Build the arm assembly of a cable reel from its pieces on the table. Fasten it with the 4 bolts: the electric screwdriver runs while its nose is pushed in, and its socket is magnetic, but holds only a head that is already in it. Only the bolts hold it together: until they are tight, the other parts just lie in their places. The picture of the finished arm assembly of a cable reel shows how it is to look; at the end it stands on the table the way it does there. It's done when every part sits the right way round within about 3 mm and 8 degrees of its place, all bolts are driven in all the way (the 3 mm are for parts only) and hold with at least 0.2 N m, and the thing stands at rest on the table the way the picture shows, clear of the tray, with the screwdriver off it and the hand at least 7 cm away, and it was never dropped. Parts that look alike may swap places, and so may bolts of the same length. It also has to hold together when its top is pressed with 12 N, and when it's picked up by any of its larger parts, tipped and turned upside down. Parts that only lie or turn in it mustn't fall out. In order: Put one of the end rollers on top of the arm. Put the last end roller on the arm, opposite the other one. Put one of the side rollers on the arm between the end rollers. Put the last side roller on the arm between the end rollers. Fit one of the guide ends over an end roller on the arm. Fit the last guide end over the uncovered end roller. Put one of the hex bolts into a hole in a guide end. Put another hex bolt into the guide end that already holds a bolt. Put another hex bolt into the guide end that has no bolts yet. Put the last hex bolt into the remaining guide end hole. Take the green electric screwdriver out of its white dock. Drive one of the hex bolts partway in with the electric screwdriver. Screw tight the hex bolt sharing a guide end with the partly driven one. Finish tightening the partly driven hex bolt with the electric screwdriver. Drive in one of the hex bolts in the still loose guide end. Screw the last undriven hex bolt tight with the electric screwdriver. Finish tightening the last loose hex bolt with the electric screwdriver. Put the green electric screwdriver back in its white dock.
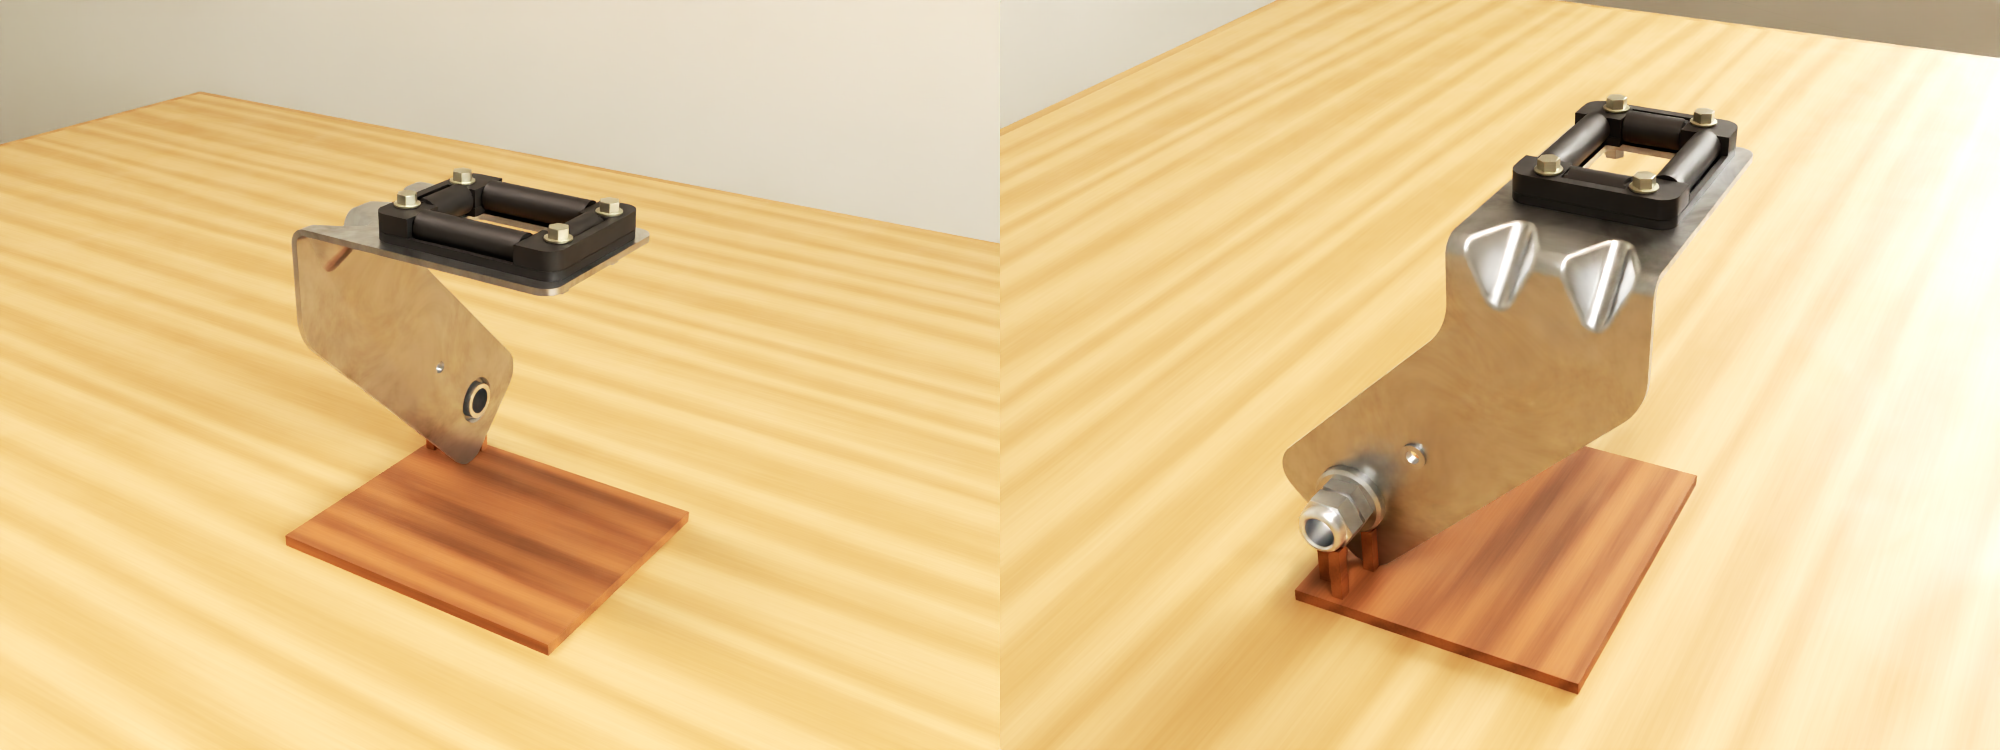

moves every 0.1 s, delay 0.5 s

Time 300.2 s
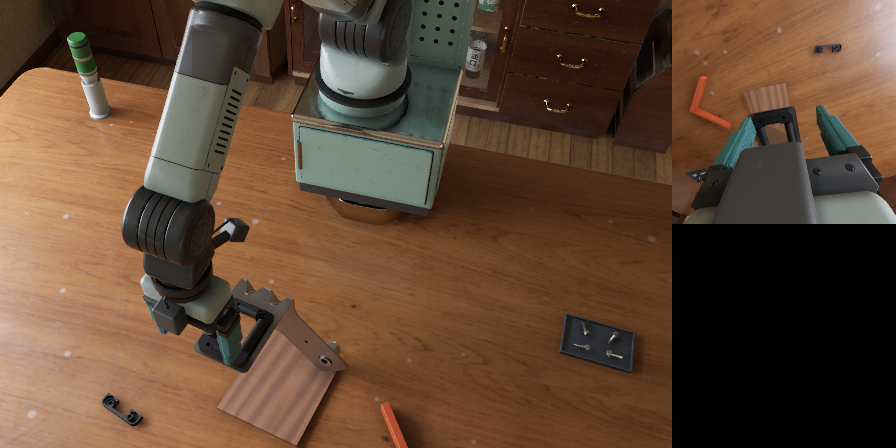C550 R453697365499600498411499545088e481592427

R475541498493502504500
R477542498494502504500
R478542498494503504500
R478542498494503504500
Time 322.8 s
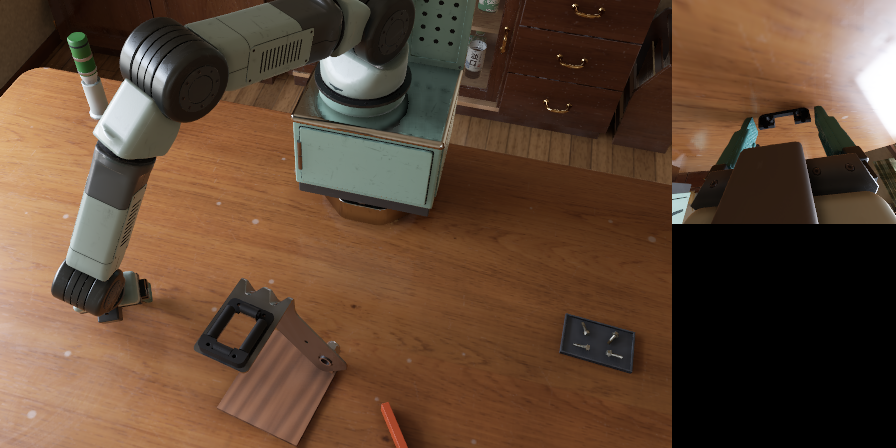C550 R409749415492592538402500479083e448627427

R500499501473500493500
R500498500473500493500
R499497500473500494500
R499497501475500495500
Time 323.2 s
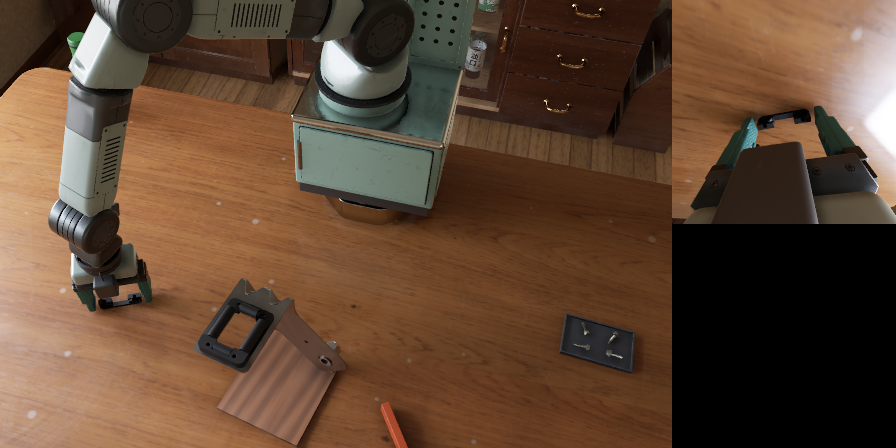C550 R410750416499600505402500479083e439621443

R498498500479500495500
R499499501483500496500
R500499501487500497500
R500500500492500498500
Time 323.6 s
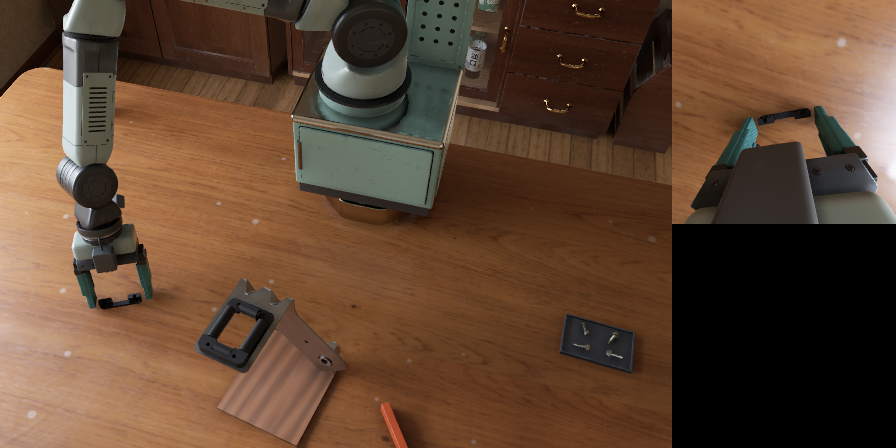C550 R410749416508592461402500479083e424631486

hold
hold
hold
hold
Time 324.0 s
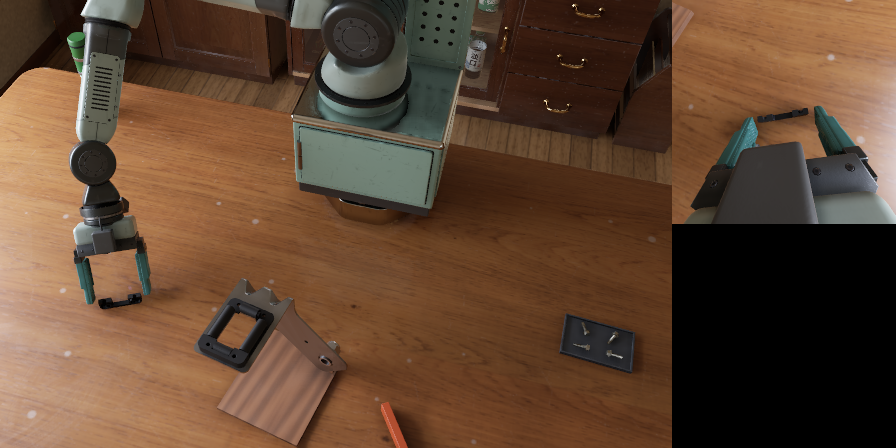C550 R409748416513578439402500479083e423646506

hold
hold
hold
hold
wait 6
